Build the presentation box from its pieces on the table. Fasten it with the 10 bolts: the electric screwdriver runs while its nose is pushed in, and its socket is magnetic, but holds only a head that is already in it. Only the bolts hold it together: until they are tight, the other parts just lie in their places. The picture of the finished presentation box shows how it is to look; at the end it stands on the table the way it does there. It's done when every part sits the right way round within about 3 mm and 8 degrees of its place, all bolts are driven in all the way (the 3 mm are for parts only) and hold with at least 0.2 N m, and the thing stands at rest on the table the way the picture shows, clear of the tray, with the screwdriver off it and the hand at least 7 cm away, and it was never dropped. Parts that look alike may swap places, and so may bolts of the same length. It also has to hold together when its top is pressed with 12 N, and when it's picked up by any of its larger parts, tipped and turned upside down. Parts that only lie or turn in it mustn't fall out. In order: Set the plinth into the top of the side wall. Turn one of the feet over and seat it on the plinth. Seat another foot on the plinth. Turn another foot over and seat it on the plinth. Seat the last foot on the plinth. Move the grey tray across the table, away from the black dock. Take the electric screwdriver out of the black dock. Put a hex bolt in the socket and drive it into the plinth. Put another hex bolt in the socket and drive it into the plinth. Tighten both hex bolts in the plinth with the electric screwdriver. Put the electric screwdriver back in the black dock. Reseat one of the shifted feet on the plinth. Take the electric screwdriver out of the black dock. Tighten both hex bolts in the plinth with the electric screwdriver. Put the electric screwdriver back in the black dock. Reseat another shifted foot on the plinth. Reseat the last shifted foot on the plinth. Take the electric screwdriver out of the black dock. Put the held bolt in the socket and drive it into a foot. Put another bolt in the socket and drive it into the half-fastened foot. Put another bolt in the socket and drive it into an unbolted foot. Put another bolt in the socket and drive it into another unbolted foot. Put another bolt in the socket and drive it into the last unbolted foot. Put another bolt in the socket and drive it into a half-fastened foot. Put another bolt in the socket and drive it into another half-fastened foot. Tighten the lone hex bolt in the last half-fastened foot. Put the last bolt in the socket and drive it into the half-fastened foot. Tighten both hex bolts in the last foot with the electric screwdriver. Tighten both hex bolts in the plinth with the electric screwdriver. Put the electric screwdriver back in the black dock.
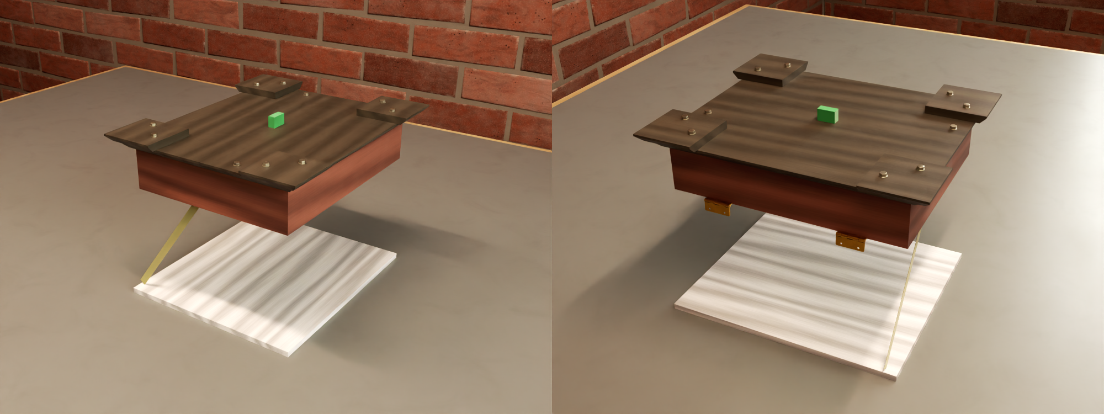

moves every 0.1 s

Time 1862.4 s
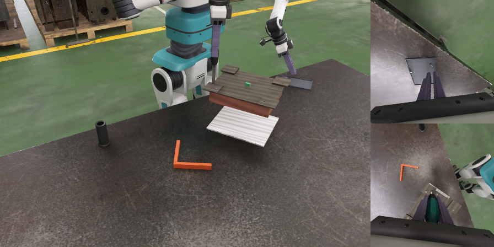C537 R526624517498600500504500600027e456576503 L636694615548587486529499596008e624610692

hold
hold
hold
hold
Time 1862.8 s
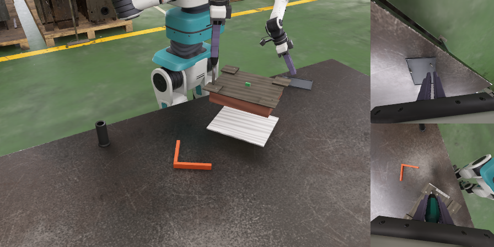C537 R526624517498600500504500600027e456576504 L636694615548587486529499596008e624610692

hold
hold
R500503499
R500506499
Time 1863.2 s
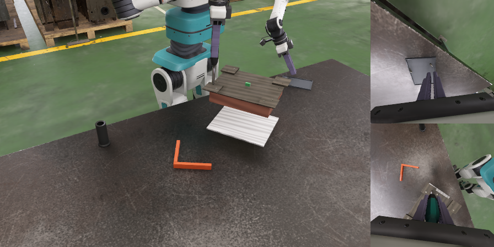C537 R526625517498600500504500600027e456576503 L636694615548587486529499596008e624610692

R500506499
R500505499
hold
R500504500
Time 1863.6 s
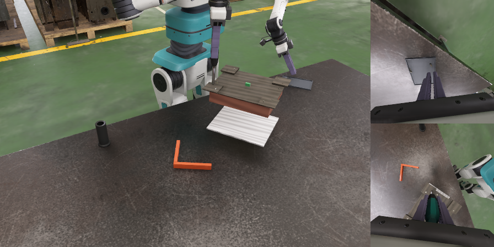C537 R526625517498600500504500600027e456577503 L636694615548587486529499596008e624610692

hold
hold
hold
hold
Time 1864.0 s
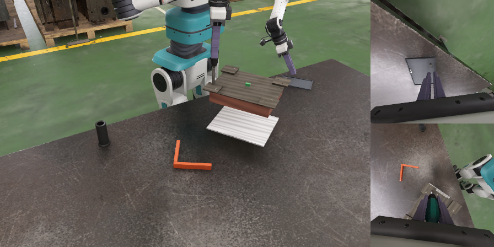C537 R526625517498600500504500600027e456577503 L636694615548587486529499596008e624610692

R500505500
hold
hold
hold
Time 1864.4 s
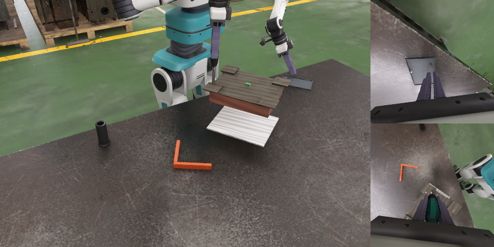C537 R526626517498600500504500600027e456577503 L636694615548587486529499596008e624610692

hold
hold
hold
hold
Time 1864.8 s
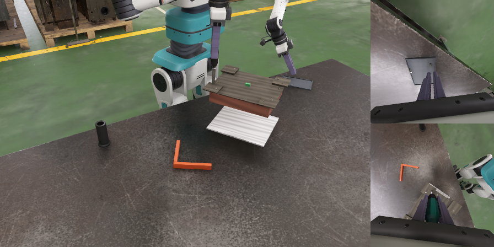C537 R526626517498600500504500600027e456577503 L636694615548587486529499596008e624610692

hold
hold
hold
hold
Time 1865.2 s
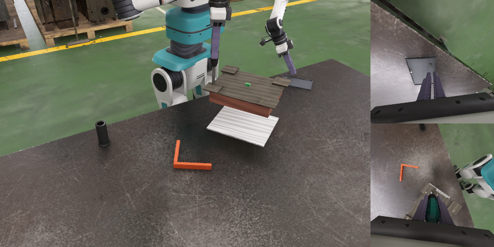C537 R526626517498600500504500600027e456577503 L636694615548587486529499596008e624610692

R500501500
R500499500
R500499500
R500499501
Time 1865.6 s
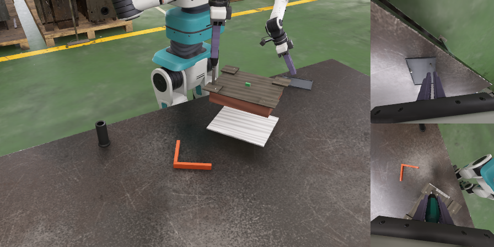C537 R526625517498600500504500600027e456577503 L636694615548587486529499596008e624610692

hold
hold
R501499500
hold
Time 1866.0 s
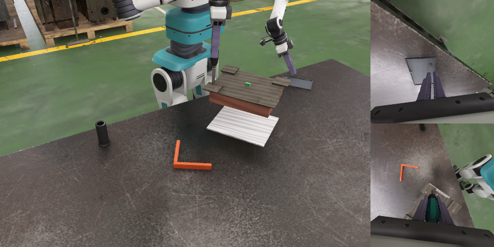C537 R526625517497600500504500600027e456577503 L636694615548587486529499596008e624610692

hold
R500501500
R500504500
R499506500
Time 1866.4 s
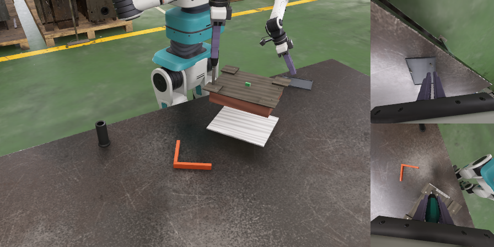C537 R526625517497600500504500600027e456577503 L636694615548587486529499596008e624610692

R500506500
hold
R500504500
R500503500
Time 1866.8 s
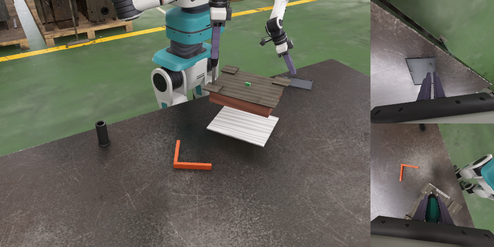C537 R526626517497600500504501600027e456577503 L636694615548587486529499596008e624610692

R499501500
R499500500
R500499500
R500499500
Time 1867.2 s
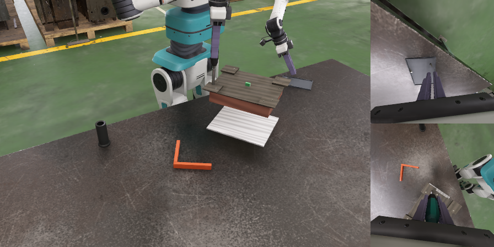C537 R526625517498600500504500600027e456577503 L636694615548587486529499596008e624610692

hold
hold
hold
hold
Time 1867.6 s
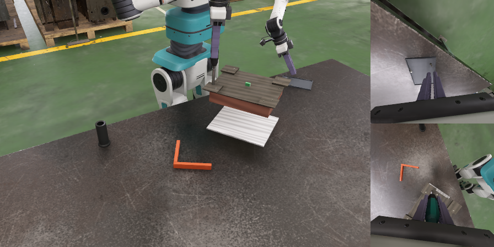C537 R526625517498600500504500600027e456577503 L636694615548587486529499596008e624610692

hold
R500502500
R500505500
hold
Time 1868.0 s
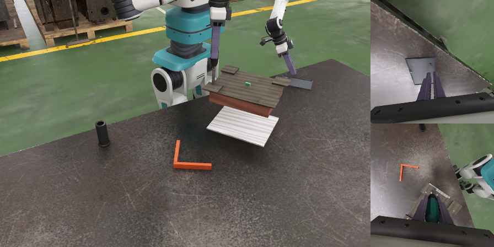C537 R526626517498600500504500600027e456577503 L636694615548587486529499596008e624610692

R500503499
R500500499
R500498500
R500499500
